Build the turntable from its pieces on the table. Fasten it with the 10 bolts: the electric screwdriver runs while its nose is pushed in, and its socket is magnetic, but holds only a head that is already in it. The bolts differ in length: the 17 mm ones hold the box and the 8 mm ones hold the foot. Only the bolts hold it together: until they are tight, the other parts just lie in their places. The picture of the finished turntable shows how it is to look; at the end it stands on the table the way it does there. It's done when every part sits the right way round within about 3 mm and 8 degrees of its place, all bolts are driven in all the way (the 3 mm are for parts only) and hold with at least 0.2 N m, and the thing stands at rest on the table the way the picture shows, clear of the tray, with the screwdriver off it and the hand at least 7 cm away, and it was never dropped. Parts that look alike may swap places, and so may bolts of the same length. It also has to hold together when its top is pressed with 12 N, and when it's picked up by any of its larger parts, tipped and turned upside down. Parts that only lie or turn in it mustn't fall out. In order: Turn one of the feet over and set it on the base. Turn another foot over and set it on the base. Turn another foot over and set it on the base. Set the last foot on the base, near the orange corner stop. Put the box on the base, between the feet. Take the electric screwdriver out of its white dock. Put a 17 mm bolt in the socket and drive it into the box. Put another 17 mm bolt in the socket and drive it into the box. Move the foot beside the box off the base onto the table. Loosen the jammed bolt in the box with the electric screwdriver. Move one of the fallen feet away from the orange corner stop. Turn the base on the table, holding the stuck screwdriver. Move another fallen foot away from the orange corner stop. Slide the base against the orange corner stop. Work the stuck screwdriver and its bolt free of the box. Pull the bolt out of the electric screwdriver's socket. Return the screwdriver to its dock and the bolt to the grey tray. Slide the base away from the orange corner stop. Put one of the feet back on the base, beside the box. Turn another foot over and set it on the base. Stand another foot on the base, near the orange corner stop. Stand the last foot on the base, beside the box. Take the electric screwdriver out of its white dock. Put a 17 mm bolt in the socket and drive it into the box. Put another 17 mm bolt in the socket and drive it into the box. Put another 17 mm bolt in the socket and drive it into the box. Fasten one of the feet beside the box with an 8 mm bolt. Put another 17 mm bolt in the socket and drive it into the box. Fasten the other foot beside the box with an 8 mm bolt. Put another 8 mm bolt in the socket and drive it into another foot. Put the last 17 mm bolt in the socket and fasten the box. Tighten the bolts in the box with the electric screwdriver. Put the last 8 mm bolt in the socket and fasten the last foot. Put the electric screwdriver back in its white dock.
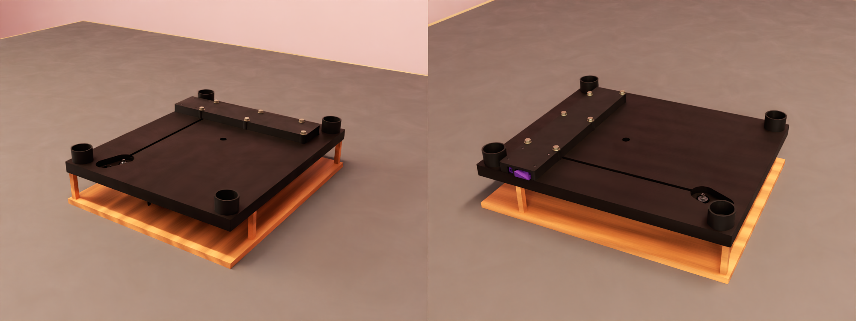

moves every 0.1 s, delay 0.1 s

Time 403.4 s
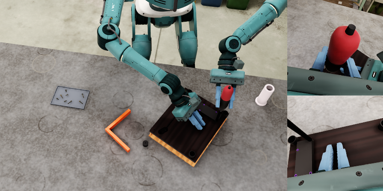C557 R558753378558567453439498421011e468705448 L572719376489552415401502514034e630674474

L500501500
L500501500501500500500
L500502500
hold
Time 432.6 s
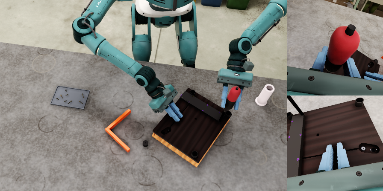C557 R537753387560563451439497421011e445703454 L577719375481552417402497521034e636676477

hold
hold
hold
hold
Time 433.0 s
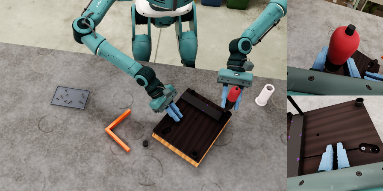C557 R537753387560563451439497421011e445703454 L577719376481552417402497521034e636676477

hold
hold
hold
hold
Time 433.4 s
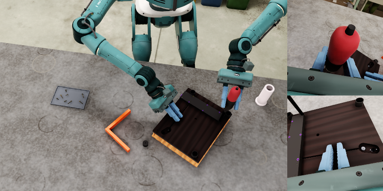C557 R537753387560563451439497421011e445703454 L577719376481552417402497521034e636676477

hold
hold
hold
hold
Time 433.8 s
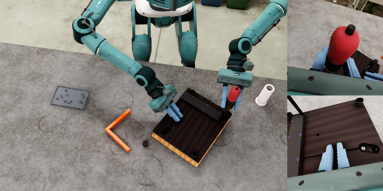C557 R537753387560563451439497421011e445703454 L577719376481552417402497521034e636676477

hold
hold
hold
hold
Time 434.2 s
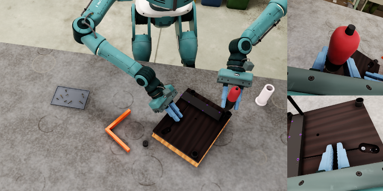C557 R537753387560563451439497421011e445703454 L577719375481552417402497521034e636676477

hold
hold
L521501493
L519501493
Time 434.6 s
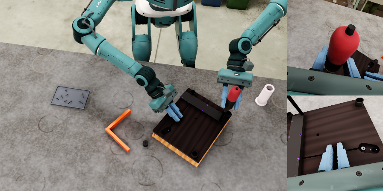C557 R537753387560563451439497421011e445703454 L577719375481552417402497521034e636676477

L517501493
L516501494
L515502494
L514502494
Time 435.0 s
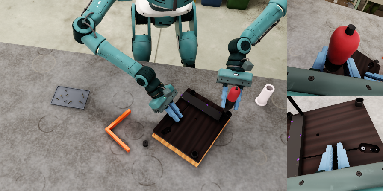C557 R537753387560564451439497421011e445703454 L577719375482552416402498520034e635676476

L514502494500497500500e501497503
hold
hold
hold
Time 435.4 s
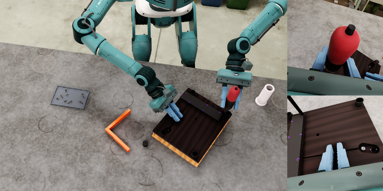C557 R537753387560564451439497421011e445704454 L576719376483552416402498519034e634675476

hold
hold
hold
hold
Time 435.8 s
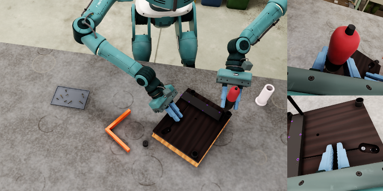C557 R537753387560564451439497421011e445704454 L576719376483552416402498519034e634676476

hold
hold
hold
hold
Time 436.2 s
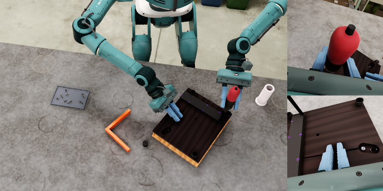C557 R537753387560564451439497421011e445704454 L576719375483552416402498519034e634675476

hold
hold
hold
hold
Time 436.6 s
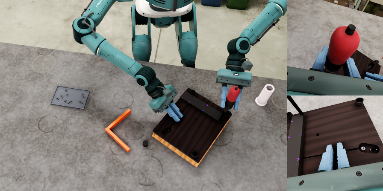C557 R537753387560564451439497421011e445704454 L576719376483552416402498519034e634676476

hold
hold
hold
hold
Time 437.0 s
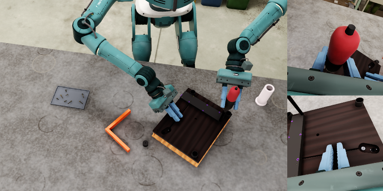C557 R537753387560564451439497421011e445704454 L576719376483552416402498519034e634675476

L513502494
L512502494
L511502494
L511502494
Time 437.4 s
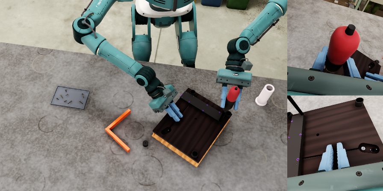C557 R537753387560564451439497421011e445704454 L576719376483552416402499519034e634675476

L510502495
hold
L510502494
hold
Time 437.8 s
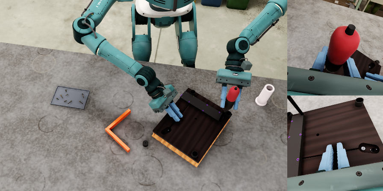C557 R537753387560564451439497421011e445704454 L576719376483552416402499519034e634676476

hold
hold
hold
hold
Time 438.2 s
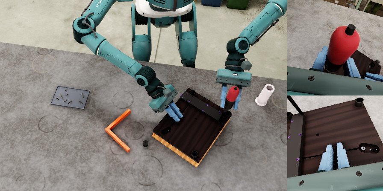C557 R537753387560564451439497421011e445704454 L576719376483552416402499519034e634675476

hold
hold
hold
hold
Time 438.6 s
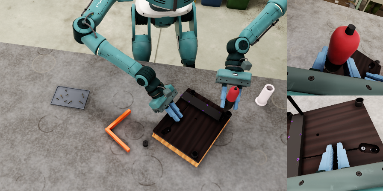C557 R537753387560564451439497421011e445704454 L576719375484552416402499519034e634675476

hold
hold
hold
hold
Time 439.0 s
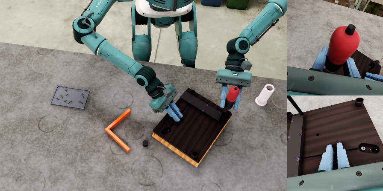C557 R537753387560564451439497421011e445704454 L576719376483552416402499519034e634676476

hold
hold
hold
hold
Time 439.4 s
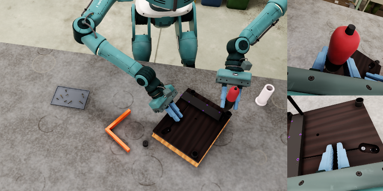C557 R537753387560564451439497421011e445704454 L576719375483552416402499519034e634675476

hold
hold
L509502495
L508502495
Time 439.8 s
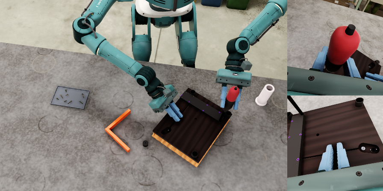C557 R537753387560564451439497421011e445704454 L576719375483552416402499519034e634675476

L507502496500498500500
hold
L507502496
L506502496
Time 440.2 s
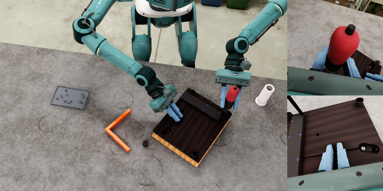C557 R537753387560564451439497421011e445704454 L576719376484551416402500518034e634676476

hold
hold
L507502496501499501500
hold
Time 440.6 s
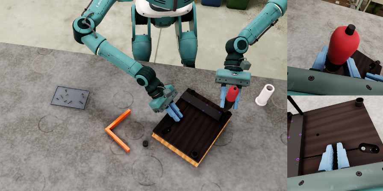C557 R537753387560564451439497421011e445704454 L576719376485551416402500518034e634676476

hold
hold
hold
hold
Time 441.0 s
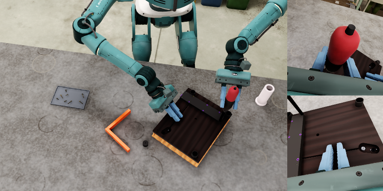C557 R537753387560564451439497421011e445704454 L576719376484552416402500518034e634675476

hold
hold
hold
hold
